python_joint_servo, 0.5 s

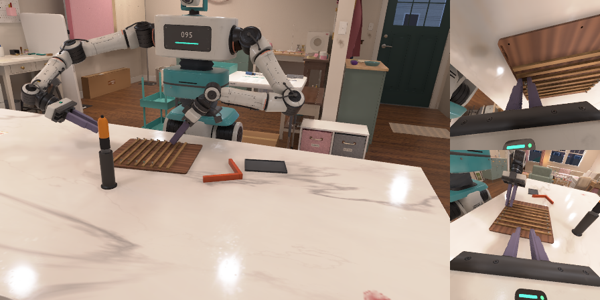R joints 69 54 -94 63 -27 83 -114, 450 -230 97, -22 87 -44, 97 24 0, 25. L joints 30 43 -66 130 -127 63 167, 287 4 28, 5 -59 -80, 100 8 0, 13. Torso joints 345. Base. Camera 1454 561 495, -89 -26 -37, -30 95 4
right.servo_j([1.198, 0.943, -1.638, 1.094, -0.476, 1.451, -1.989])
right.gripper.move(0.025)
left.servo_j([0.517, 0.752, -1.144, 2.261, -2.219, 1.095, 2.910])
left.gripper.move(0.013)
torso.move(0.345)
base.move(0.000, 0.000, 0.000)

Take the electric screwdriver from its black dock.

right.servo_j([1.235, 0.991, -1.628, 1.221, -0.478, 1.299, -1.849])
right.gripper.move(0.051)
left.servo_j([0.541, 0.752, -1.122, 2.300, -2.195, 1.137, 2.938])
